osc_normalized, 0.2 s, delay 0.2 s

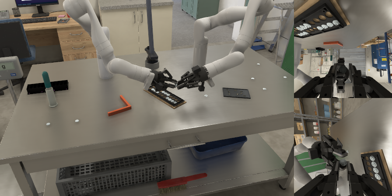R 512 -14 145, 0 91 -42, 0 -42 -91, 17. L 519 29 137, 0 -94 -35, 100 0 0, 30. Camera 1579 -364 778, -82 17 -54, 21 98 -2

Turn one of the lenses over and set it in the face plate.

[-0.002, -0.014, 0.003, 0.000, 0.000, 0.000, 0.70, 0.003, 0.014, -0.007, 0.000, 0.000, 0.000, 0.23]
